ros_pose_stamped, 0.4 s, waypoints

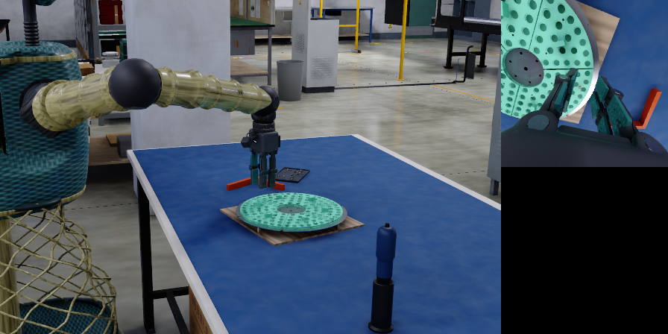R 639 -458 85, 0 1 -100, -17 99 1, 34. Base. Camera -30 -2163 646, 33 90 -27, 94 -35 0
pose: {position: {x: 0.6387, y: -0.4583, z: 0.0855}, orientation: {x: 0.086, y: -0.996, z: -0.003, w: 0.001}}
gripper: {position: 0.0344}
base: {forward: 0.0000, left: 0.0000, turn_left: 0.000}

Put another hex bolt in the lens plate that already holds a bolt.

pose: {position: {x: 0.7053, y: -0.3674, z: 0.0921}, orientation: {x: -0.137, y: -0.987, z: -0.016, w: 0.087}}
gripper: {position: 0.0365}
